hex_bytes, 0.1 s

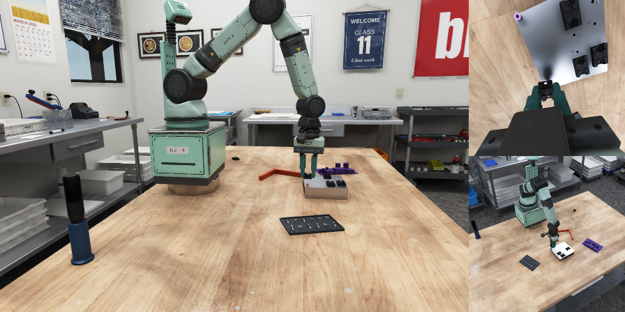R 242 289 1001, 0 100 0, 95 0 -32, 25. Camera 372, 0 22 98, 100 2 0

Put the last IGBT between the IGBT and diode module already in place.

8BF8C080F7FB80678DFED
